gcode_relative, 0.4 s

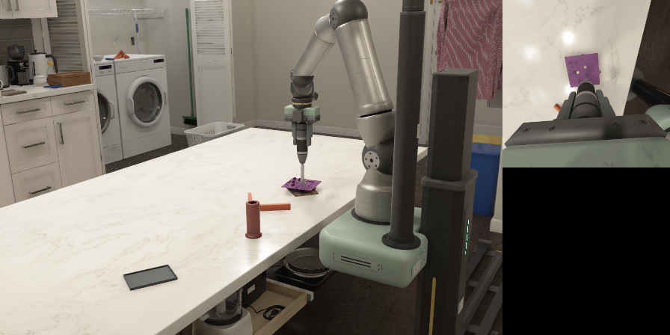R 422 -233 182, 0 0 -100, -99 -14 0, 37. Base. Camera -463 1301 604, 56 -78 -28, -82 -58 -3

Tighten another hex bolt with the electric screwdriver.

G91 G1 X0.6 Y-0.2 Z24.0 A0.0 B0.0 C0.0 S27.3
